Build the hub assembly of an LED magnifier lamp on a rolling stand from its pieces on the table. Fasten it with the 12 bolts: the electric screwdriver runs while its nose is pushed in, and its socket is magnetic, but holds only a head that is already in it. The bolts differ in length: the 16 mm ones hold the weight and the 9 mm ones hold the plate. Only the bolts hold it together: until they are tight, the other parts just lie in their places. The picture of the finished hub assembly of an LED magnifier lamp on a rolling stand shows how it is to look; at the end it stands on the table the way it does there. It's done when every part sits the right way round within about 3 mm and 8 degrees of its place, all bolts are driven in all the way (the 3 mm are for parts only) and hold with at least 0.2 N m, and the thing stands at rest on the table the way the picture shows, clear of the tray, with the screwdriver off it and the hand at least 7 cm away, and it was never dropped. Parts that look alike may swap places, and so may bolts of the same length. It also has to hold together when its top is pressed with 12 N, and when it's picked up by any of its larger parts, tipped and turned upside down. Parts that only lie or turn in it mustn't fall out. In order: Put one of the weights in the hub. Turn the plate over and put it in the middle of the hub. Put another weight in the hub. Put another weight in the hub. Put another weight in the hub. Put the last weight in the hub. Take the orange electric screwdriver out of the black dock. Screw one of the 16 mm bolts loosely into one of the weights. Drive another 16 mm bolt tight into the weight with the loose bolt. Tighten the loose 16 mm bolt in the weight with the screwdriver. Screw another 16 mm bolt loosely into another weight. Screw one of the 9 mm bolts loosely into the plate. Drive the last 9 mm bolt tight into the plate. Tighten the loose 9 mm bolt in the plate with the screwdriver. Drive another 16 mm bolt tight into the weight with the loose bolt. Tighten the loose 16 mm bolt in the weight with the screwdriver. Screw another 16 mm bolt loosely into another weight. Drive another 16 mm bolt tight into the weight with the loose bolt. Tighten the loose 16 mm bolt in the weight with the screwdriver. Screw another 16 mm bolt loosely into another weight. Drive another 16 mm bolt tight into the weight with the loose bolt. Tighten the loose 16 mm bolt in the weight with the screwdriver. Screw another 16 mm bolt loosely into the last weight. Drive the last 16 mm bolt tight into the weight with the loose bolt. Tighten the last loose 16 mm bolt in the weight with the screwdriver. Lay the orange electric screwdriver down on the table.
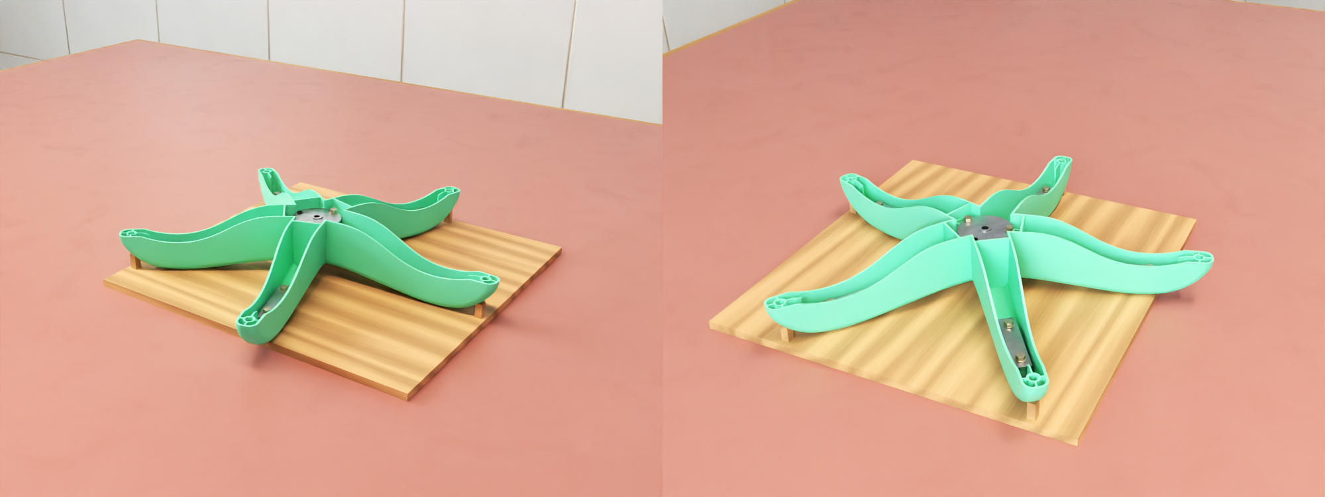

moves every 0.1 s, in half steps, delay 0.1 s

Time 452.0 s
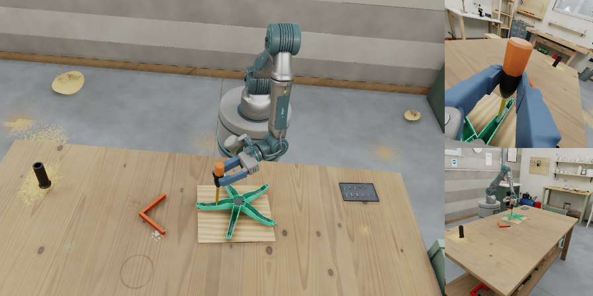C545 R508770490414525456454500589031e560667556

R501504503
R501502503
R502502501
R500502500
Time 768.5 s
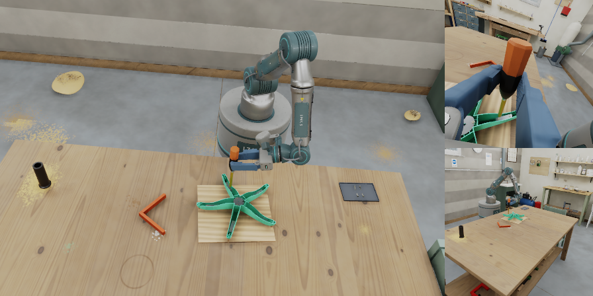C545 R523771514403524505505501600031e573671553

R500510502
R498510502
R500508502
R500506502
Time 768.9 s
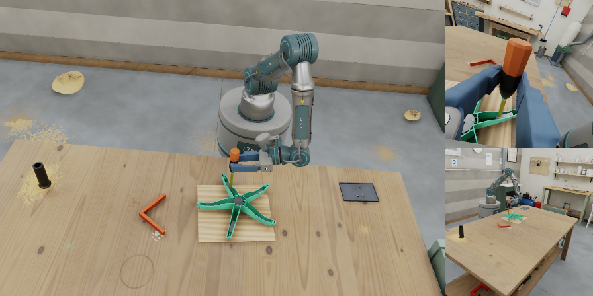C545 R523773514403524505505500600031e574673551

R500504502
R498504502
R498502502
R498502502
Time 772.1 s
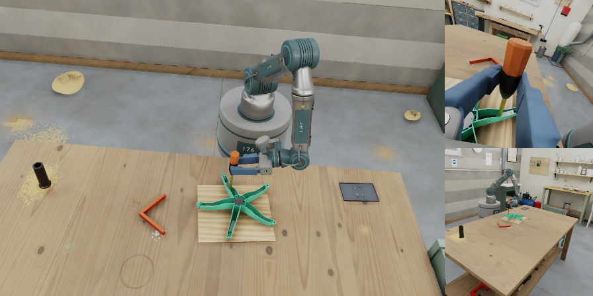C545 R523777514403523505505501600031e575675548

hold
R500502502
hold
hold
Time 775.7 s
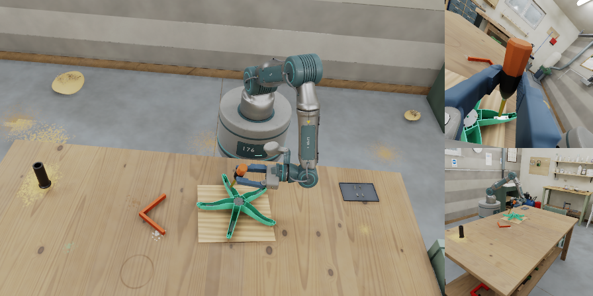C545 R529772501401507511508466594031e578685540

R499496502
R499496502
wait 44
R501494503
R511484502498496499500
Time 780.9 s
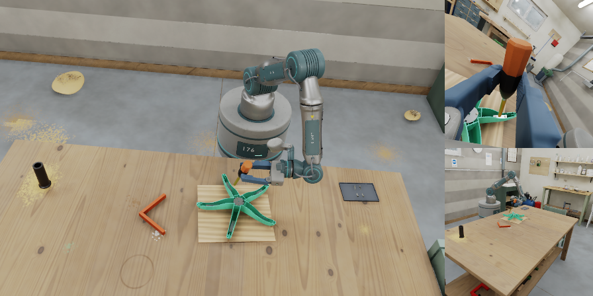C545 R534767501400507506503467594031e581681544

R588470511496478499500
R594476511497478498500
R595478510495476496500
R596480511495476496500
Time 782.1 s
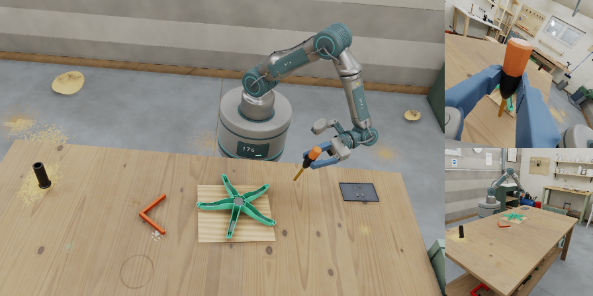C545 R590758507409513460458478588031e607674571

R599508509494484490500
R598510512494484490500
R597510512493486490500
R596516513493486490500
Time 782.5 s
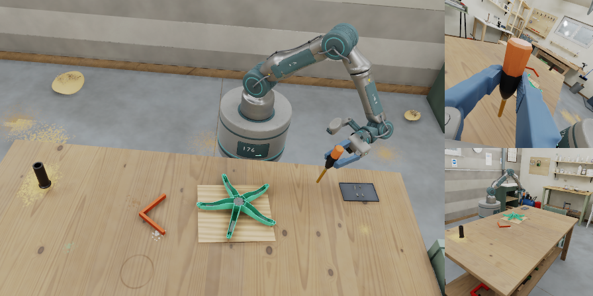C545 R614759509416516448445486583031e615677577

R593520509495488488500
R592524507495490489500
R589526506495490489500
R579528505496492490500
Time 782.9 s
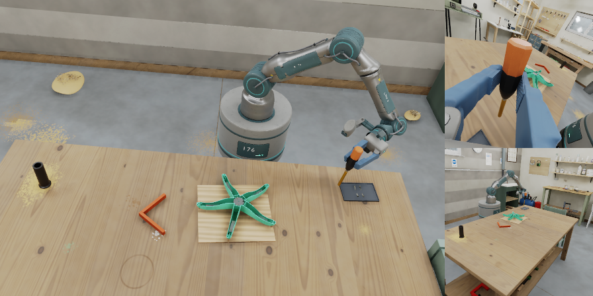C545 R634764512422520440438493578031e624683581

R567528503496492490500
R551530501
R537530501497496494500
R523530502
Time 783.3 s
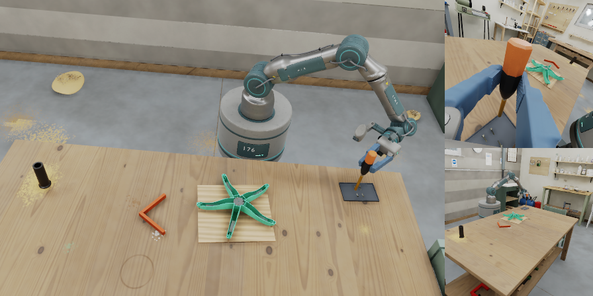C545 R649770512427523436434499575031e632691582

R514526502
R506516502
R501504501
hold
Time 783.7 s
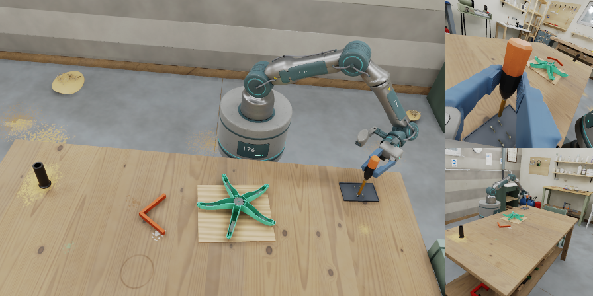C545 R653776512427523435434500575031e635696582

hold
hold
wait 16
R499502504
R502512510
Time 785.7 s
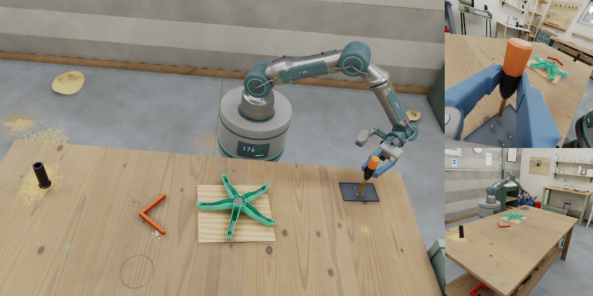C545 R653776512427524435434500575031e635696582

R504518511
R501514508
R497508503
R497504503
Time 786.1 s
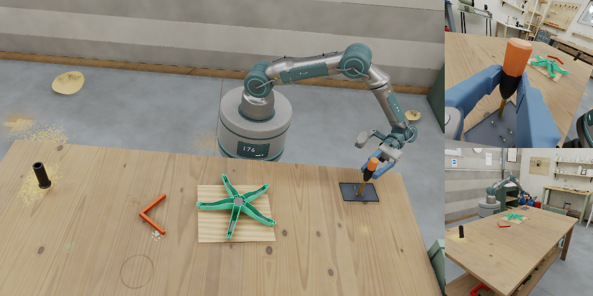C545 R653780514427523435433500575031e637699582

R496502507
R494498516
R491496522
R490496523
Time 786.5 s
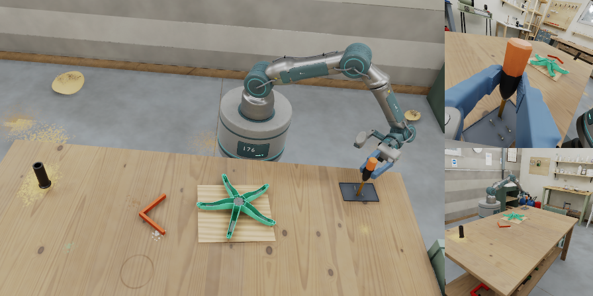C545 R653781515428523435433501575031e637699582

R490498526
R490498526
R492496525
R490496523501500498500
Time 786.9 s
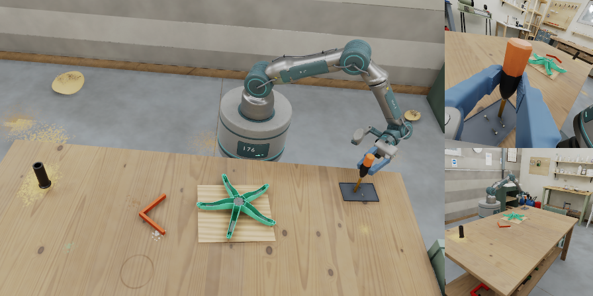C545 R651781520428523435433501574031e637697585

R490496523
R487496523
R491496519
hold
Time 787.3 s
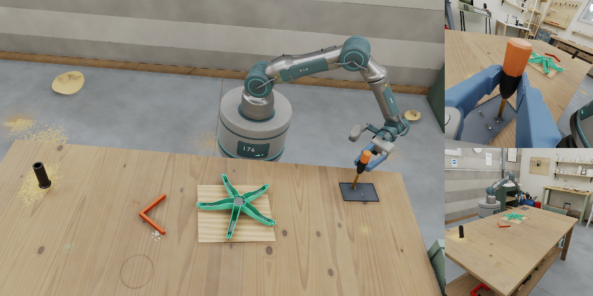C545 R649781524428524435433501574031e636694587

hold
R499492501
R499488501
R499482501
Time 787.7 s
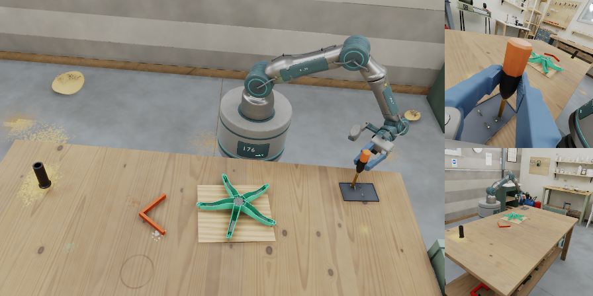C545 R649780525428524435433501574031e636694588

R496480499
R490476496
R488480495
R493486499
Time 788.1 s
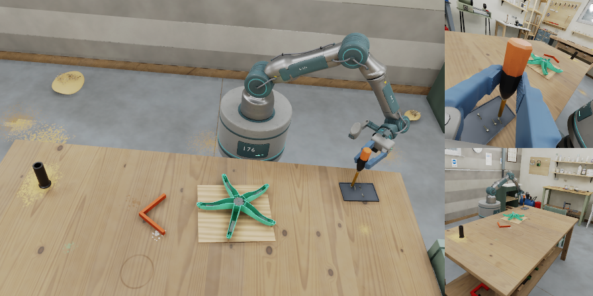C545 R649777524428524435433500574031e634692588

R497494503499500501500
hold
hold
hold
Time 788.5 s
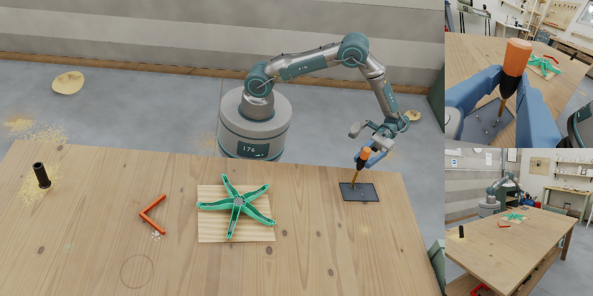C545 R648776524428524435433500574031e634691588

hold
R499496501
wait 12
R495490493505502497500
R493482483512504495500
R487484472524508492500
R484494464529510489500
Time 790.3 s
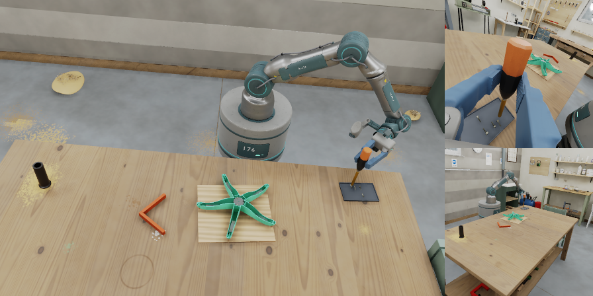C545 R647775522427527437434498575031e632689587

R482504458532508487500
R484508456534506486500
R483510457534504486500
R484514457536502485500
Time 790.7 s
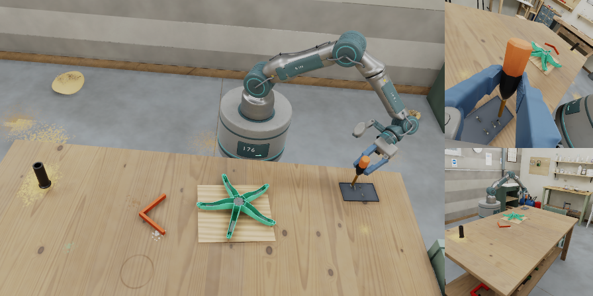C545 R644776514427547450438485577031e626685579

R483518458535500484500
R485520460533498483500
R487524461532496482500
R489526462533494480500
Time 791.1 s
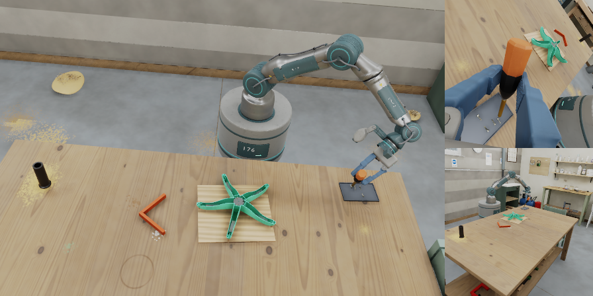C545 R641780505432565466437472572031e620684571

R491528464532490479500
R494528467529488479500
R496530468529486478500
R498530470527486476500
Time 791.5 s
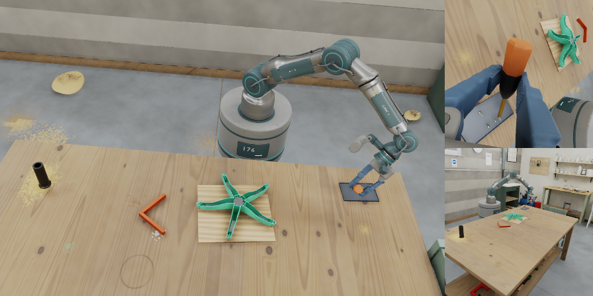C545 R640786498442579478429466562031e614685564

R500530471523484474500
R503530472521480474500
R508530474519478474500
R511526478518478474500
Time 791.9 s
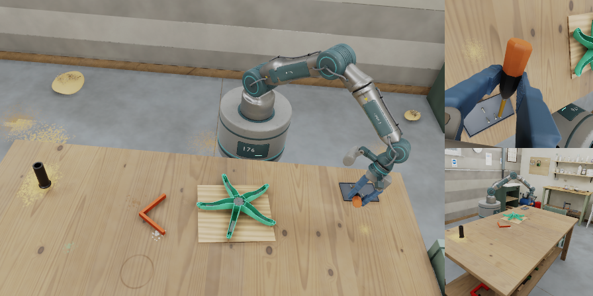C545 R640794490460591489416469545031e609686557

R515522481513476473500
R518520481511474471500
R521516483508474471500
R522512483506474473500
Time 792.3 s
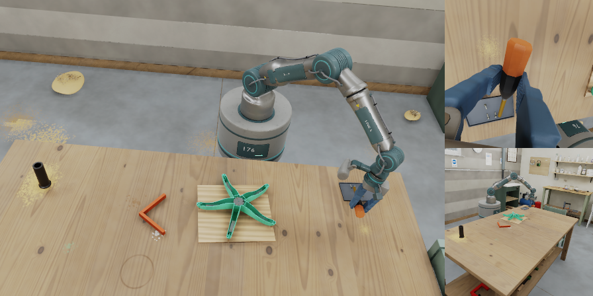C545 R643801486480598495405481526031e605687552

R526506487502474475500
R525502491499474474500
R524500495499474476500
R520498495497478480500
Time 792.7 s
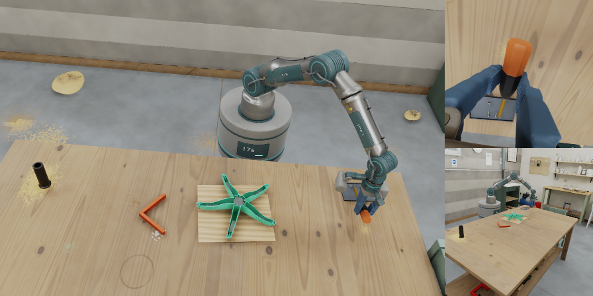C545 R648803482499600496400499507031e602687550

R514506496496484486500
R510514498496490490500
R504512500
hold
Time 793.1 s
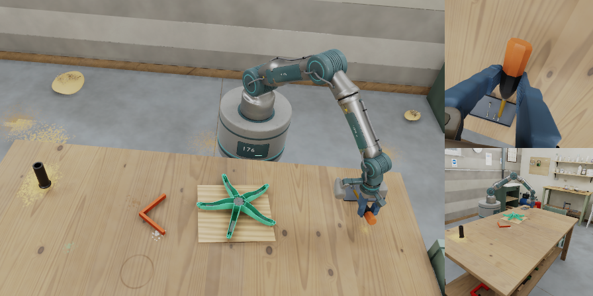C545 R652806481510599494401510494031e600687549

hold
hold
R500496502
hold
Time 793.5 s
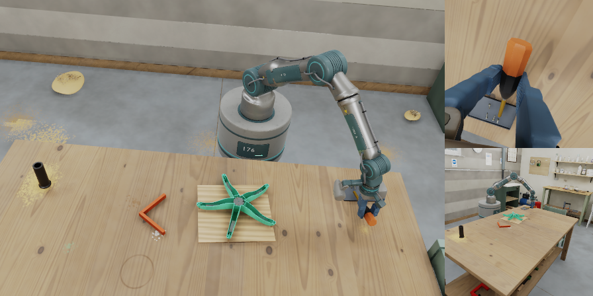C545 R652807481511599494401510494031e600687549

hold
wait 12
R497494508
R496494520
R497496530
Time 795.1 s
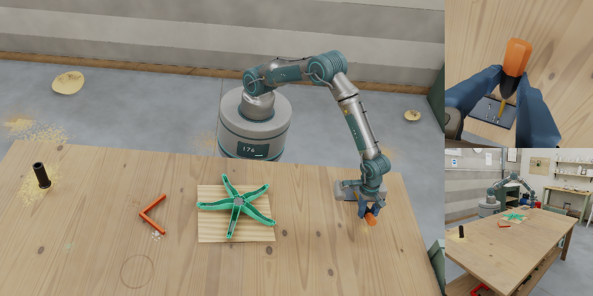C545 R652807481511599494401510494031e601687549

R497500530
R498506524502498500500
R498506516
R497506512
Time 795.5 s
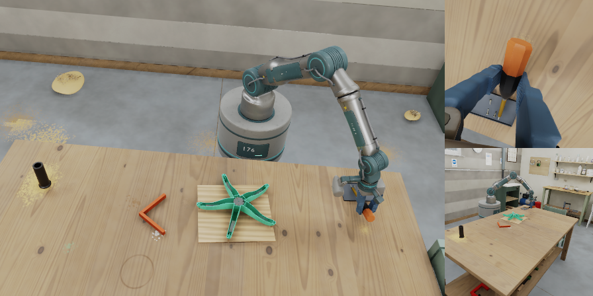C545 R652808486511599494401510493031e601685551

R497502510
R499498508
R499496508
R499496508
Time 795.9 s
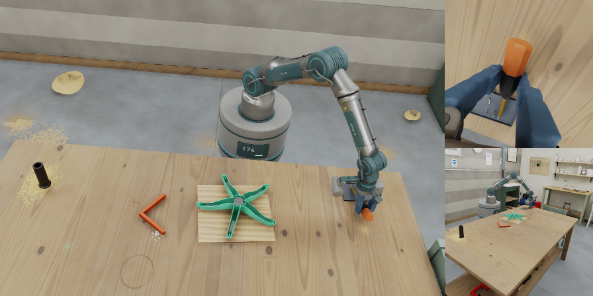C545 R652809488511599495401510493031e601685552

R497496508
R497496508
R497494510
R499494510
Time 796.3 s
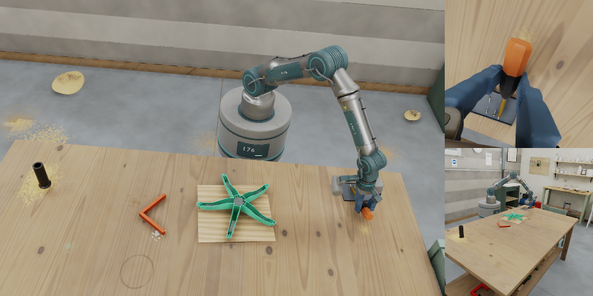C545 R652809489511599495401510493031e601684552

hold
R499496506
R497496508
hold
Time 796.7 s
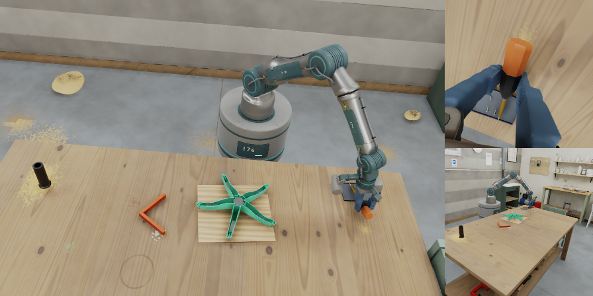C545 R652809491511599495401510493031e601684553

hold
hold
R498494500
R498492498
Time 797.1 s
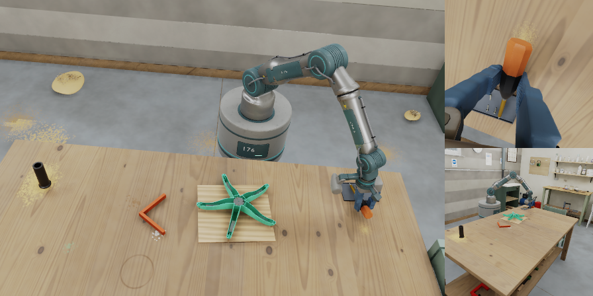C545 R652809491511599495401510493031e601683553

R501486494
R501480494
R499474494
R498476496
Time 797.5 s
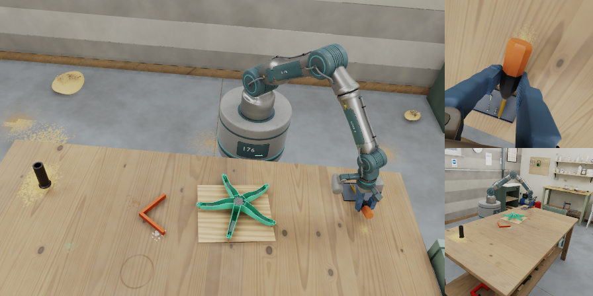C545 R652808490511599495401510493031e601683553

hold
hold
R498496502
hold
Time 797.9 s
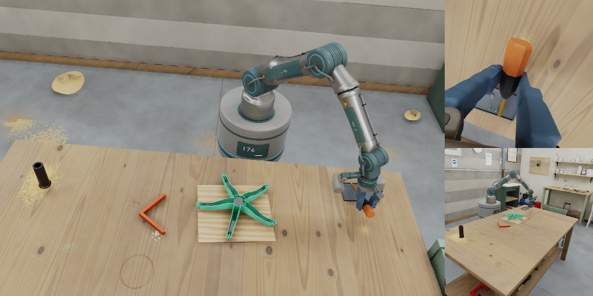C545 R652805489511599495401510493031e600682553

hold
hold
hold
hold
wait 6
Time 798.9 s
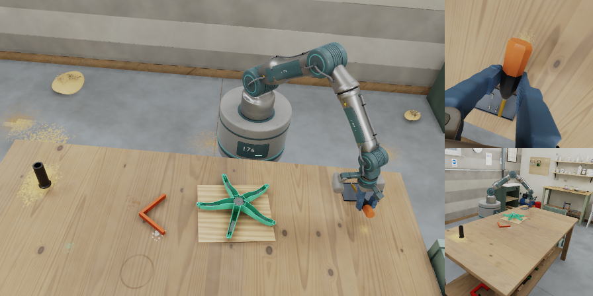C545 R652805489511599495401510493031e600682553

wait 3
R490486501500504500500
R478472498500508502500
R459464490499512508500
R437464485499518512500
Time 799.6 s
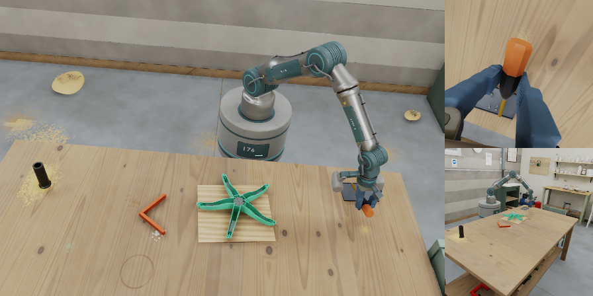C545 R651804489510599495401510495031e599681554

R417468482499526516500
R404466484498530520500
R399466484497532522500
R401466484495530523500
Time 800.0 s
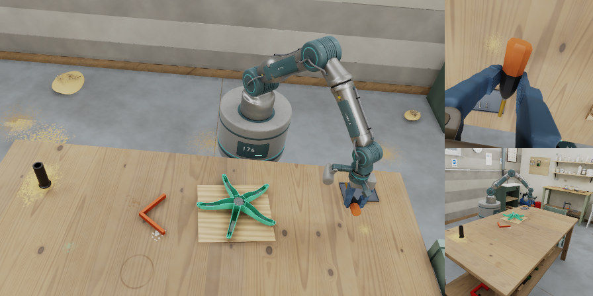C545 R635797485498600493401499512031e593677555

R404466486494530522500
R406462489491530523500
R407460492490532522500
R409460493490530523500
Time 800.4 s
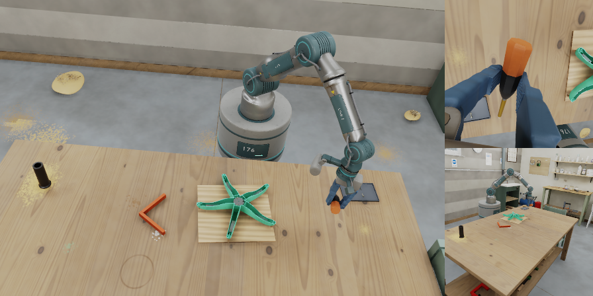C545 R615790482482598491407486534031e588673556

R412460495489528523500
R415458498486528524500
R418456501484528524500
R424458499484528523500
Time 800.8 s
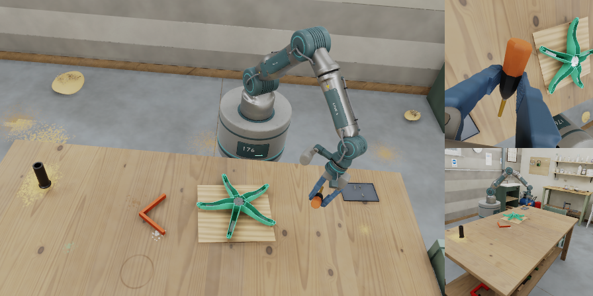C545 R597783480464593488419476554031e584670559

R427460500483526523500
R429460502481524524500
R430458504479522525500
R435460506479522524500
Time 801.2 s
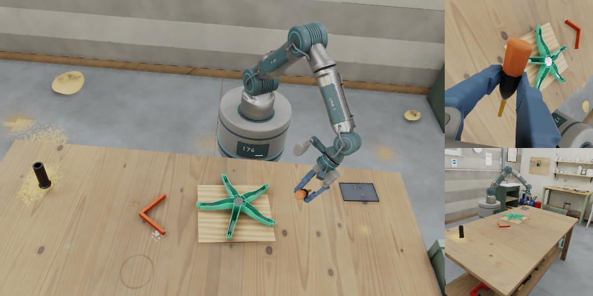C545 R582775480448584485435472571031e581667561

R438462505478520526500
R442464506478520526500
R444468507477518525500
R445470507477516525500
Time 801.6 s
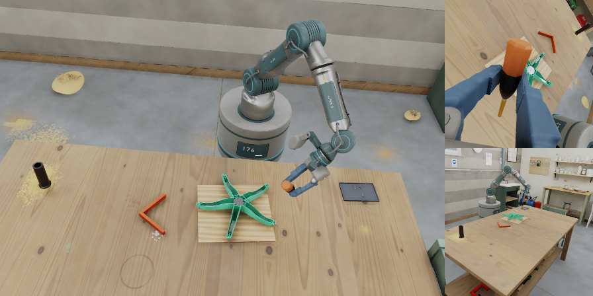C545 R569768481432571482451474584031e580666562

R449472507475514526500
R452476508474512526500
R455480506473510526500
R453484507474508527500
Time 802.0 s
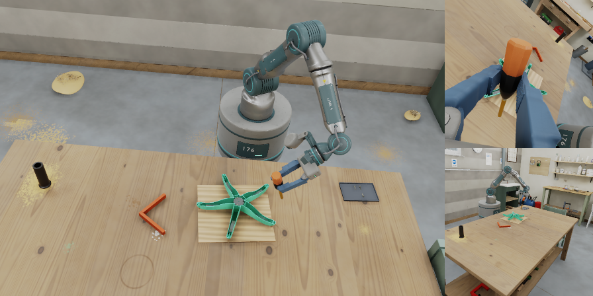C545 R559763481419554479465483592031e580667561

R457490505474504525500
R463498505477502522500
R468506504481502520500
R473514503485502516500
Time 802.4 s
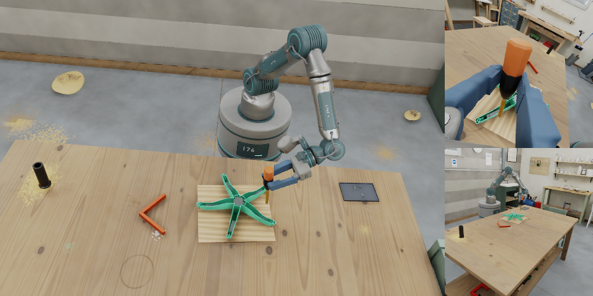C545 R550761482410535473470495595031e581669558

R482522502490500511500
R491526503494500506500
R494520505
hold
